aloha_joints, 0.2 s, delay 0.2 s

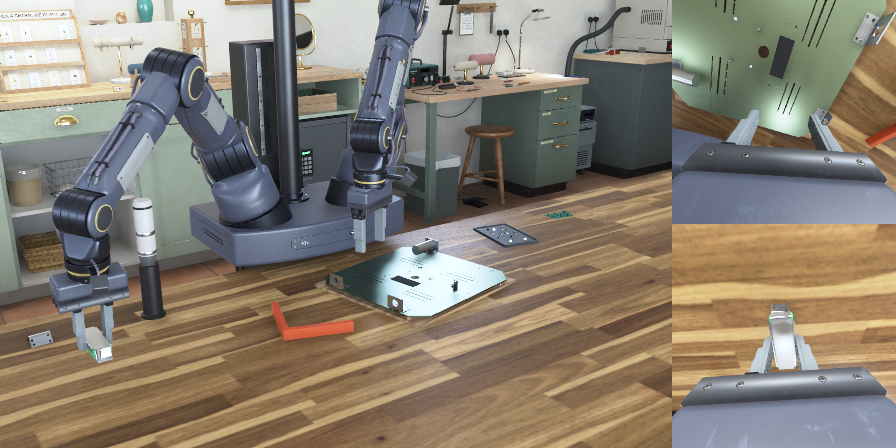R joints 27 44 -34 69 6 60 -53, 394 -599 67, -13 -1 -99, 3 -100 0, 31. L joints -43 39 -5 118 -20 38 -98, 322 -3 97, -1 0 -100, 44 -90 -1, 72. Torso joints 482. Base. Camera 1546 -836 614, -81 50 -31, 53 85 -2
[-0.749, 0.682, -0.095, 2.059, -0.348, 0.659, -1.716, 0.65, 0.466, 0.775, -0.599, 1.206, 0.096, 1.055, -0.922, 0.28, 0.482, 0.000, 0.000, 0.000]

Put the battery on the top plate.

[-0.686, 0.537, -0.232, 2.234, -0.369, 0.608, -1.588, 0.65, 0.267, 0.646, -0.629, 1.479, 0.029, 0.955, -0.805, 0.19, 0.482, 0.000, 0.000, 0.000]
